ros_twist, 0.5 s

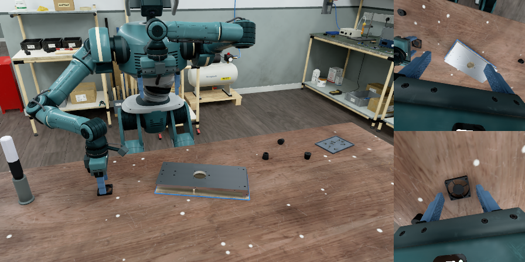R 447 -257 33, 0 0 -100, 100 -9 0, 66. L 351 -33 305, 0 0 -100, 0 100 0, 110. Base. Camera 1296 -184 656, -85 26 -47, 29 96 1

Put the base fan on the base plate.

right_twist: {linear: {x: -0.001, y: 0.003, z: -0.034}, angular: {x: -0.01, y: 0.01, z: -0.02}}
right_gripper: {position: 0.066}
left_twist: {linear: {x: 0.000, y: 0.000, z: 0.000}, angular: {x: 0.00, y: 0.00, z: 0.00}}
left_gripper: {position: 0.110}
cmd_vel: {linear: {x: 0.000, y: 0.000}, angular: {z: 0.000}}
